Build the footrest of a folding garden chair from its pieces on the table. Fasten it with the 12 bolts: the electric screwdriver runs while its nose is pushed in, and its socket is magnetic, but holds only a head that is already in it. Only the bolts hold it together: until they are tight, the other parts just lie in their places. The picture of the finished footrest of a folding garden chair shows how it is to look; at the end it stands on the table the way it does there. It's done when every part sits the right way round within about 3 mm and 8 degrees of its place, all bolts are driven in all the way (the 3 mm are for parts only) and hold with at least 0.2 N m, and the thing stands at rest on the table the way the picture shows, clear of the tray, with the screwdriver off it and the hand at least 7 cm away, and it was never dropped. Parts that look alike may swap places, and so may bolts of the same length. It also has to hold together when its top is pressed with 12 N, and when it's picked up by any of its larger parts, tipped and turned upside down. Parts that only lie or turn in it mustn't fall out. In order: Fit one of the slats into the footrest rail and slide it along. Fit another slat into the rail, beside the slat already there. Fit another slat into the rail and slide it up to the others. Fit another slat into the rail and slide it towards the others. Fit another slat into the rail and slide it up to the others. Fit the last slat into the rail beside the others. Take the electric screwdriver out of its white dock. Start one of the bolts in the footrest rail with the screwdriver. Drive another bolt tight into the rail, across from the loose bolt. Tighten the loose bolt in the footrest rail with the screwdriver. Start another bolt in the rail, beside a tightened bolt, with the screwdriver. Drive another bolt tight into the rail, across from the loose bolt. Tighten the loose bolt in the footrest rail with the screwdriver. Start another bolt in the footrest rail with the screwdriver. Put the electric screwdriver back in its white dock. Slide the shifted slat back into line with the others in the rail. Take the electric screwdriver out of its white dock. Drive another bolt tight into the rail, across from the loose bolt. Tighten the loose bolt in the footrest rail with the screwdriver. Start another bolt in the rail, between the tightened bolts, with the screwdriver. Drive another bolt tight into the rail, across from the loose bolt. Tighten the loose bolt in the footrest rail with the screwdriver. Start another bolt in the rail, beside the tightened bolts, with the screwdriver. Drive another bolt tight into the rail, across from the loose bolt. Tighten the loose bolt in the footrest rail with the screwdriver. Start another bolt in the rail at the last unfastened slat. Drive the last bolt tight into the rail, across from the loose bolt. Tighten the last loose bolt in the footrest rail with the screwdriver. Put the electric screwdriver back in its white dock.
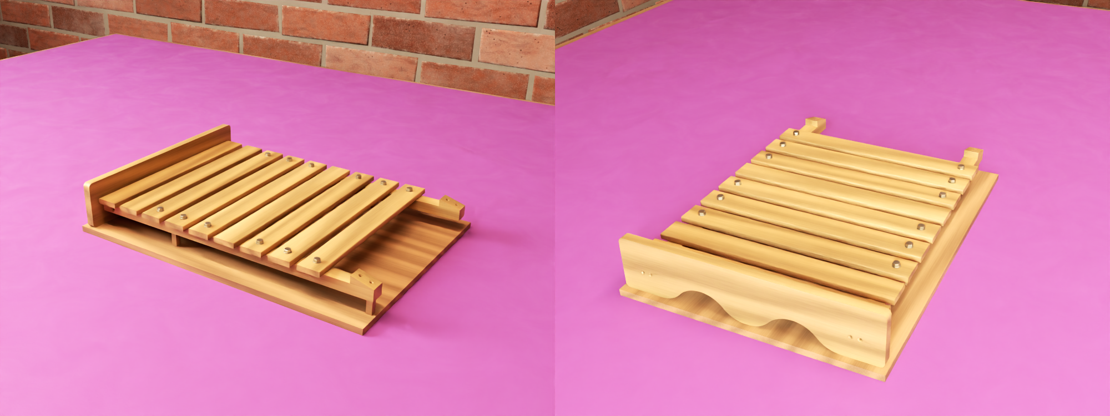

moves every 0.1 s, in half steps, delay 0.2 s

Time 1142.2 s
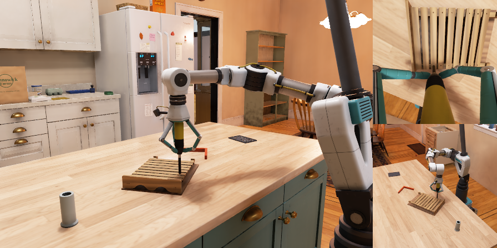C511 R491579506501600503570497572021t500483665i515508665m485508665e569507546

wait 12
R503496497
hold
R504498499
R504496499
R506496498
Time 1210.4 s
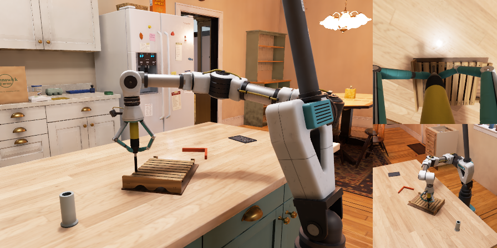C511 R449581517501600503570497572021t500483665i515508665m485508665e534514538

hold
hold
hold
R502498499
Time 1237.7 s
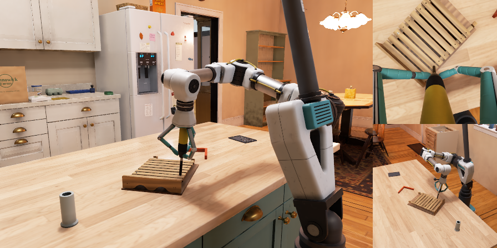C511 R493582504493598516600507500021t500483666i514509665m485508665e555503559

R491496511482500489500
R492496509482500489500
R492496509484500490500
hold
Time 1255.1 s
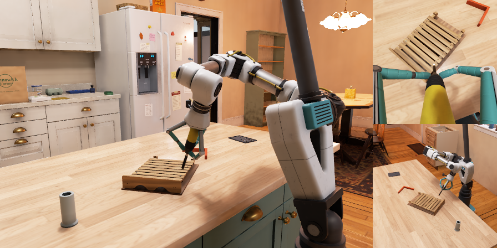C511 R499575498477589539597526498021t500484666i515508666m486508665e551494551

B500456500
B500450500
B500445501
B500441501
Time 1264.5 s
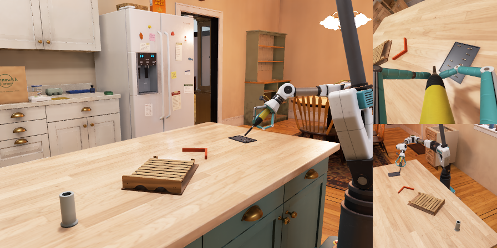C511 R592586660429568481557571541021t500484666i514509666m486510665e732535661

R516544576460494527500e490554501
R509530547473496521500
R506514522485498513500
hold
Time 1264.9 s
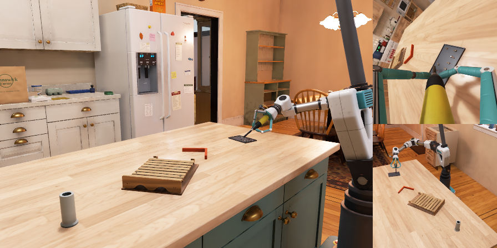C511 R595594674422549462544587523020t500484666i514509666m486510665e732544661

hold
Rm524485480
hold
hold
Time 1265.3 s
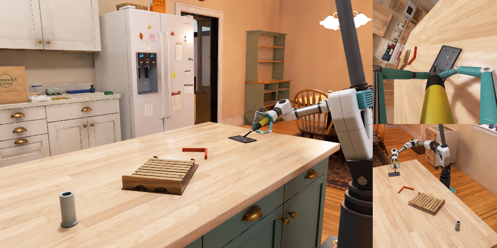C511 R595594675420546461541589521020t500484666i514509666m486510665e732546661

hold
hold
Rm524484480
R500494497503500497500
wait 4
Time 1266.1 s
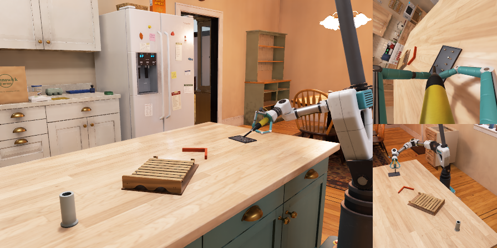C511 R595594675420546461541589521020t500484666i514509666m486509665e732545661

R500496497
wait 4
R500498497504496502500
R500498497511492504500
R499500498521488506500
R497500500529484509500
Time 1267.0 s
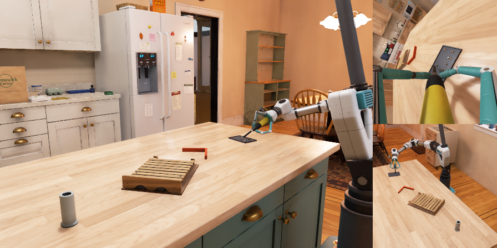C511 R595595675421546461540588524020t500484666i514509666m486509665e731546661

R497500500536482511500
R498502501537480513500m524484480
R500502500539480514500
R500500500537480513500
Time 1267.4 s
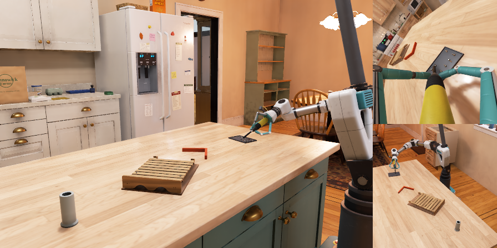C511 R594596675421549462531585543020t500484666i514509666m486509665e731546661

R499500498532482509500
R499496498525486507500
R499496498517492504500
hold
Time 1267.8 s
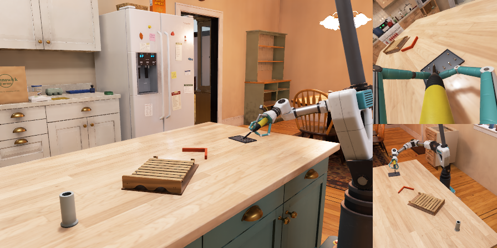C511 R594596676422550463520577561020t500484666i514509666m486509665e731547661

hold
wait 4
R500498497
R500500497m524483480
R500504497
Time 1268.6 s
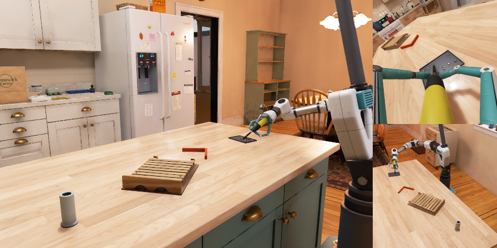C511 R594596676422551463518574564020t500484666i514509666m486509665e731547661

R502504496
R502504496m524484480
R502506496t500519488
R500494497
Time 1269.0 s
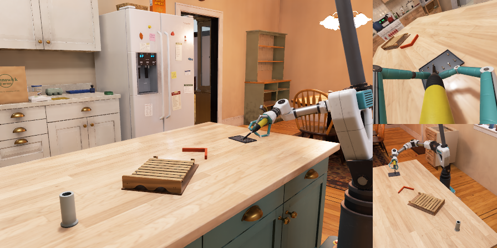C511 R594597676422550463518575564020t500484666i514509666m486508665e731548661

hold
hold
hold
hold
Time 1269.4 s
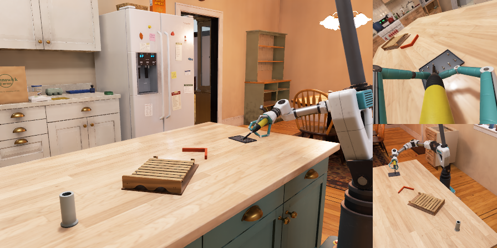C511 R594597676422550463518575564020t500484666i514509666m485508665e731548661

hold
hold
hold
R500496497
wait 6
Ri475487480
R497496497
R495498497
R490498495i475487481
R488498492
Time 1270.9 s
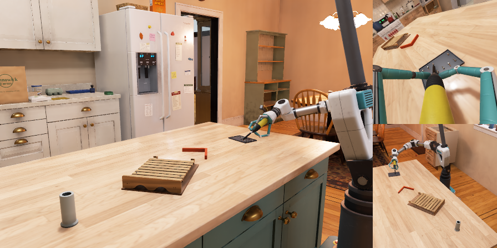C511 R594597676422550463518575564020t500484666i514509666m485509665e731548661

R487498491
R487498491
R487498491
R487498491
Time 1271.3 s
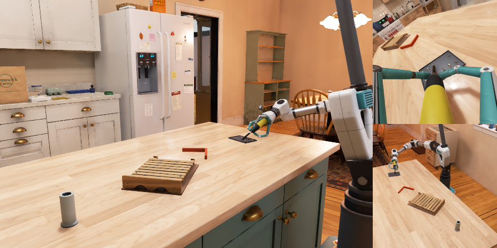C511 R592597675422550463518575564020t500483666i514508666m486508665e729548661

R487498491
R487498491
R489496494
R492496494
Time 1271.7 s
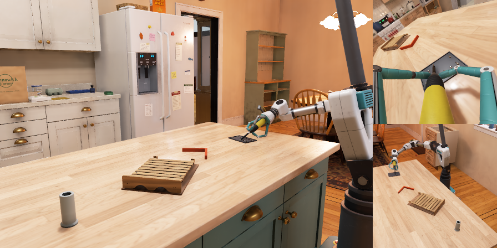C511 R590597674422550463518575564020t500483666i514508666m486508665e728549662

hold
hold
hold
R500498497496502495500
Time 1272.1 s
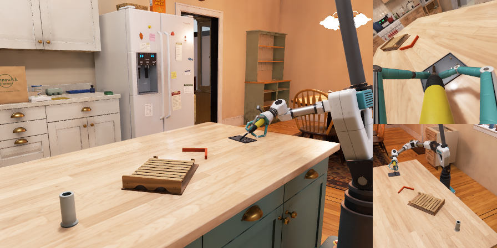C511 R588597673422550463518575564020t500483666i514508666m485508665e727549662

R506496498488508492500
R507496499484510490500
hold
R500496497
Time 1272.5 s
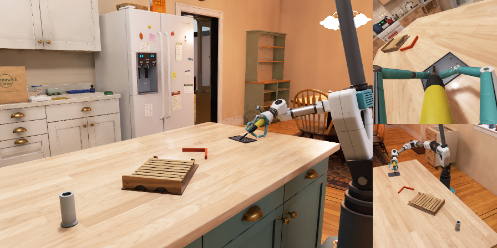C511 R589597673422550463521577560020t500483666i514508666m486508665e727549662

R496496495
R493496495
hold
R496496495
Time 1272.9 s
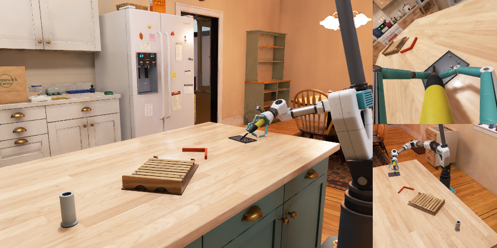C511 R589597673422550463524579557020t500484666i514508666m485508665e727548662

hold
R496494495
hold
R497492497i476486481
Rm524483480
R500490497
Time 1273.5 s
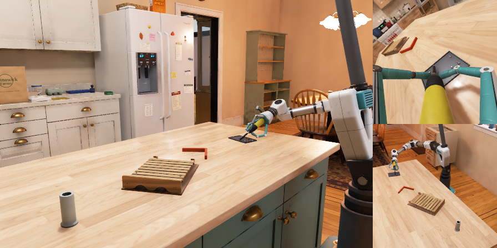C511 R588597673422551463524579557020t500484666i514509666m485509665e726548662

R504490499
R509486498
R511486498
R512484492
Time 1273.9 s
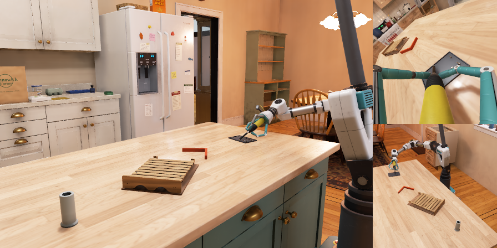C511 R588597673422551463524579557020t500483666i514508666m485508665e726548662

R511484488
R509486487
hold
hold
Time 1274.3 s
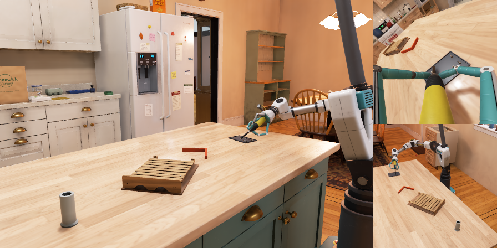C511 R590595672422550463524579557020t500483666i514508666m485508665e728547662

hold
hold
hold
hold
hold
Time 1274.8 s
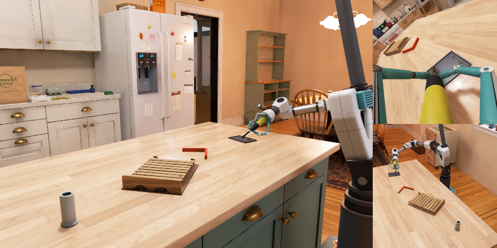C511 R591594672422550463524579557020t500483666i514508666m485508665e729547661

hold
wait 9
Rt500519487
hold
hold
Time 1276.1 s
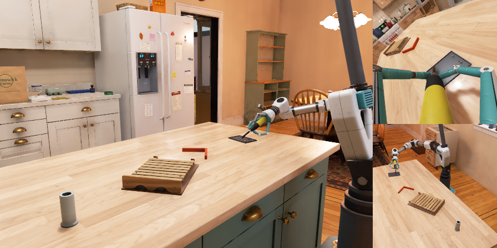C511 R591594672422550463524579557020t500483666i514508666m485508665e729547661

hold
R500488497
R500472497
R500452497
R499434496
R500432494
R500440497
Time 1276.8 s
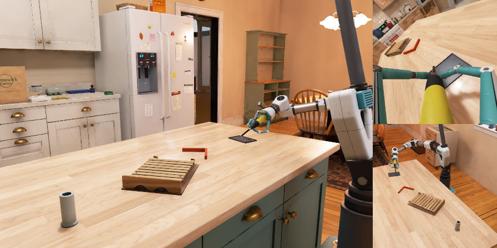C511 R591589672422550463524579557020t500483666i514508666m485508665e730545661

R500456497e497484503
hold
hold
hold
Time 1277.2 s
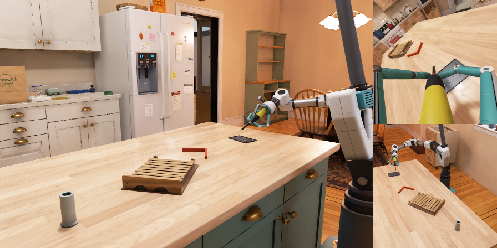C511 R591581672422551463524579557020t500483666i514508666m485508665e730542662

hold
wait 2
Ri476487482 B499502500
B498510500
B495522500
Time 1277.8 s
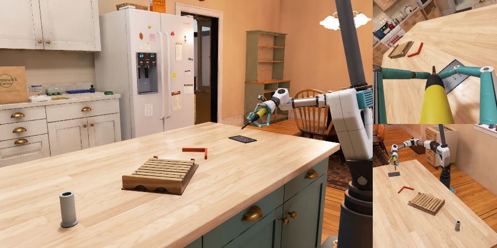C511 R591580672422550463524579557020t500483666i514508666m485508665e730542662

B492534500
B489545500
B487554499
B485558499
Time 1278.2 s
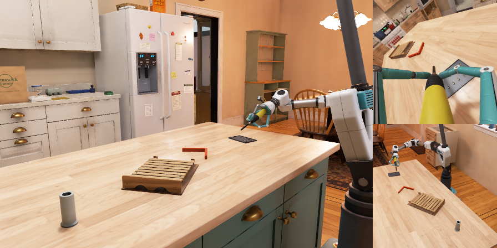C511 R588581666422550462523579556020t500483666i514508666m485508665e725542655

B484560500
B484560500
Rt500520487 B484559499
B485557500
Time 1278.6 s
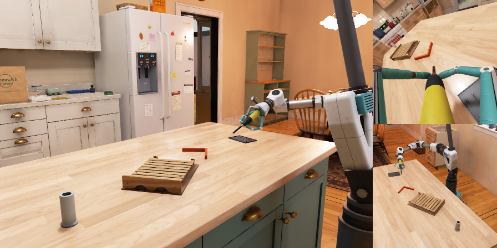C511 R570580638422551463524578557020t500483666i514508666m485508665e709542627

B487553500
B489546500
B491536500
B494523500
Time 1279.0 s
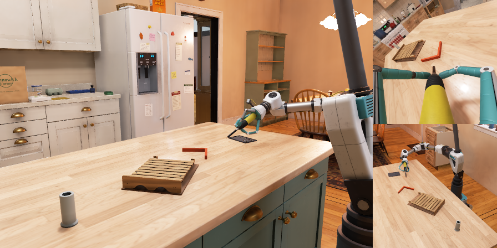C511 R560581619422550463524579557020t500484666i514508666m485508665e698542607

Ri477486482 B498509500
hold
hold
hold
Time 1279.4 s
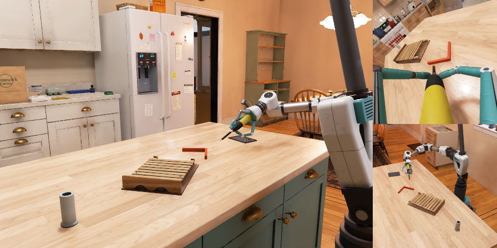C511 R554580610422551463524578557020t500484666i514508666m485508665e695542601

hold
hold
hold
hold
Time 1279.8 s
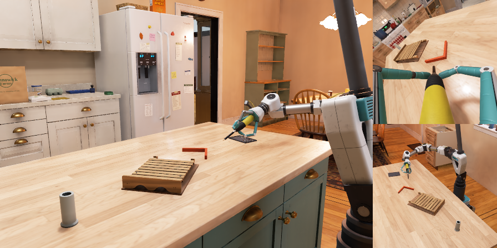C511 R557581614422550463524579556020t500484666i514508666m485508665e695542602

hold
hold
hold
hold
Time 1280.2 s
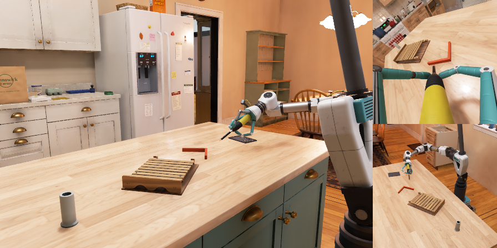C511 R554580610422551463524578557020t500484666i514508666m485508665e695542601

hold
R491492487 B500500500
hold
hold
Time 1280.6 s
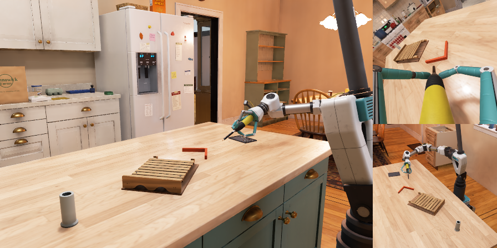C511 R556581612422550463524579557020t500484666i514508666m485508665e694542602

hold
Rm524483480
hold
hold
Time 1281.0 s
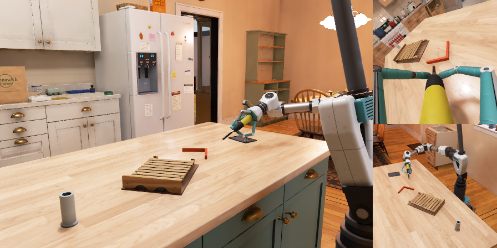C511 R555581612422551463524578557020t500484666i514508666m485508665e695542601

hold
hold
hold
hold
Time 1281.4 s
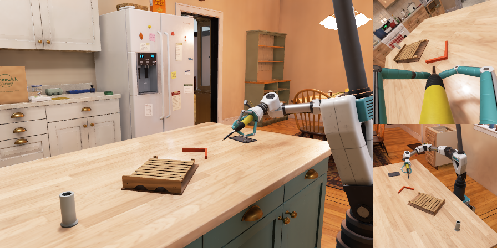C511 R556581612422550463524579557020t500484666i514508666m485508665e695542602

hold
hold
hold
hold
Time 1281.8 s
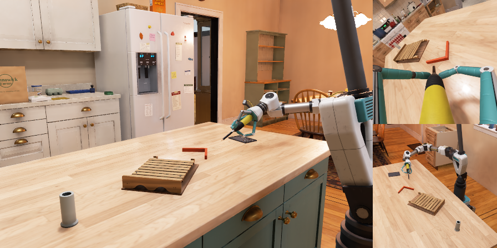C511 R556581612422551463524579557020t500484666i514508666m485508665e695542602

hold
R498494494
hold
hold
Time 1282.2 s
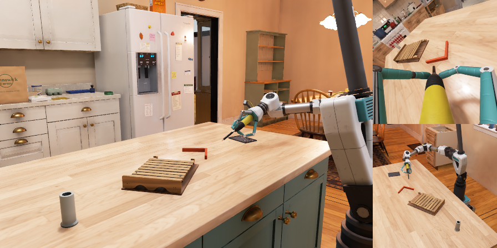C511 R556581612422550463524579557020t500484666i514508666m485508665e695542602

Ri477487483
hold
hold
hold
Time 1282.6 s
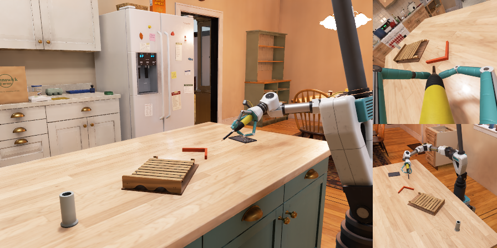C511 R556581612422550463524579557020t500484666i514508666m485508665e695542602

hold
hold
hold
hold
hold
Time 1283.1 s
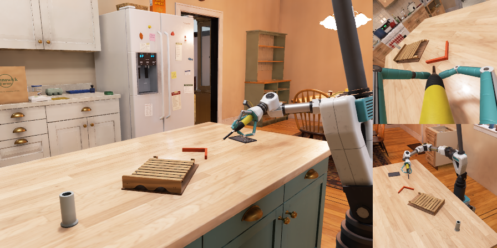C511 R556581612422550463524579557020t500484666i514508666m485508665e695542602

hold
hold
hold
hold
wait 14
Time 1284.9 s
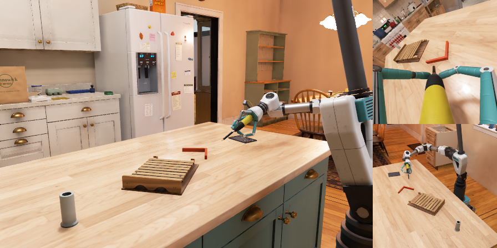C511 R556581612422550463524579557020t500484666i514508666m485508665e695542602

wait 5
R499494496
R491484481505502493500
R482470460509504486500
R468456433514508480500
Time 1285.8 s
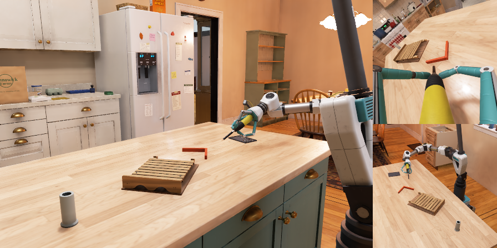C511 R556581612422551463524579557020t500484666i514508666m485508665e695542602

R458452409517510474500
R447454393518510471500t500520486
R439460387518510471500e422436523
R432466382515508471500
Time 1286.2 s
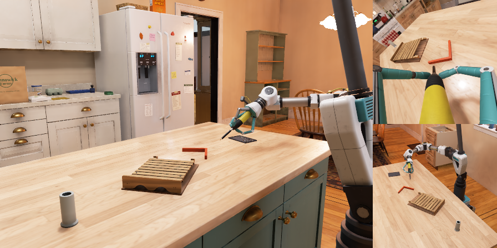C511 R552576604426559469533573560020t500484666i514508666m485508665e692537603

R428470380515508471500
R428474380513508473500e373424510
R430478380512508474500
R433480380512506474500e360422489
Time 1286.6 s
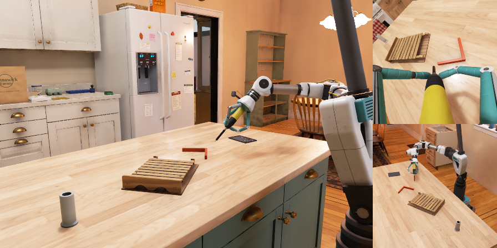C511 R541572585435573478547561564020t500484666i514508666m485508665e677526607

R433484380510504475500i478487483
R429488384510504475500e349428467
R429488384510504475500
R429488384512502474500
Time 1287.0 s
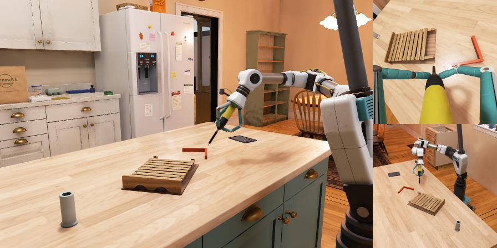C511 R529570564447584486558547566020t500484666i514508666m485508665e646510604

R429490384510502472500
R427494383510500472500e349458414
R427498383508500472500
R423500384509500471500
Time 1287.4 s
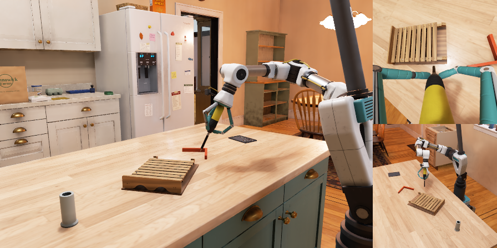C511 R519569548459591491565535568020t500484666i514508666m485508665e626502596

R420504384509498468500
R418510391512496465500
R421516397511496464500
R434518415511496467500
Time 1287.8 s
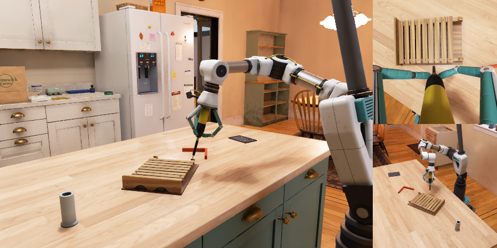C511 R505571527479598497570518569020t500483666i514508666m485508665e594498571

R449518435509496474500
R470510462507498483500
R487504482
R499496496502500499500
